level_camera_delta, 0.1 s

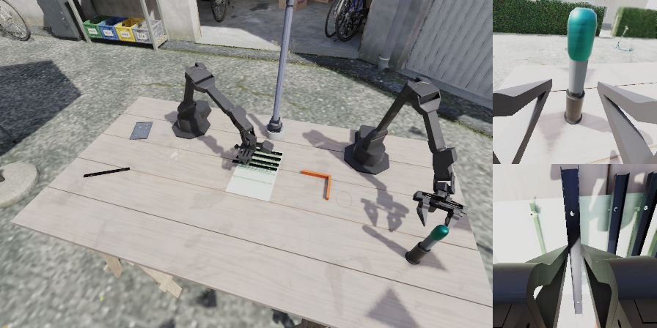R -18 870 817, 1 100 -1, 29 0 96, 14. L 594 779 425, -46 25 -85, -88 -1 48, 55. Camera 1683, -2 73 68, 100 3 0

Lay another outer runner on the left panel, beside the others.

R500502500500500500498 L500500500
